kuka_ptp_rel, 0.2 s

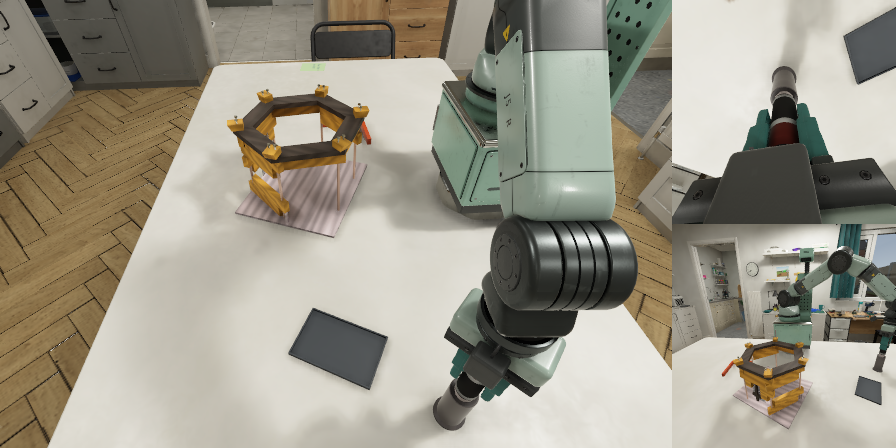R joints -52 55 25 82 -27 49 41, 217 497 149, -1 0 -100, 70 -71 -1, 30. Camera 395 648 584, -4 -70 -72, -100 7 -1

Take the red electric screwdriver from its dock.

PTP_REL {A1 0.01, A2 -0.35, A3 0.09, A4 0.02, A5 0.17, A6 0.34, A7 -0.06}
GRIP(0.0)
